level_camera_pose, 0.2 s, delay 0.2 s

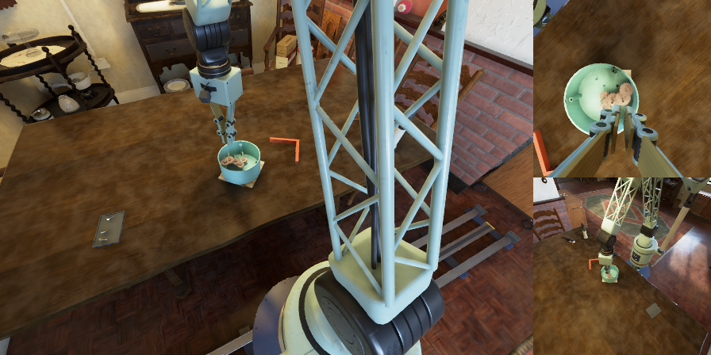R -139 519 586, 0 100 0, -89 0 45, 8. Base. Camera 669, 0 79 61, 100 0 0
R465630396500600500411500545008 B500500500

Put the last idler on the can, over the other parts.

R476626400498600497417500556040
